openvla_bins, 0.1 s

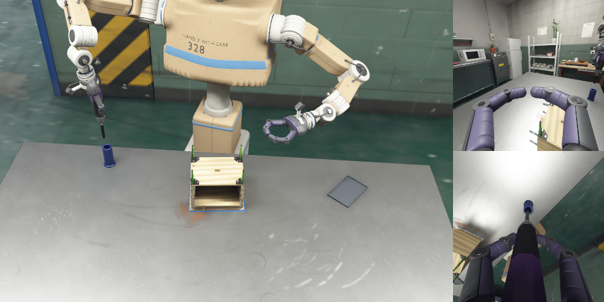R -474 -158 1862, 8 69 72, -57 -56 60, 27, tips 0 -26 145, 0 18 146. L 133 -50 1654, -87 31 -39, -50 -59 64, 5, tips 0 11 130, 0 -11 131. Base. Camera 1416, 3 -75 -66

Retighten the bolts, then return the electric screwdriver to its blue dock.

128 133 133 128 128 128 23 128 128 128 128 128 128 128 128 128 128 128 128 11 128 128 128 128 128 128 128 128 128
